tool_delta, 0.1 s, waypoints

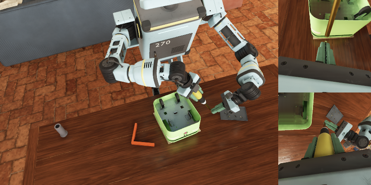R 180 819 628, 49 87 3, 63 -38 68, 36. L 280 977 635, -74 67 -4, -6 0 100, 2. Base. Camera 1862, -10 77 63, 99 13 0

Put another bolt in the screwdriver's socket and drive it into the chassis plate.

R500500498500501500490 L509498497500500502499 B500500500
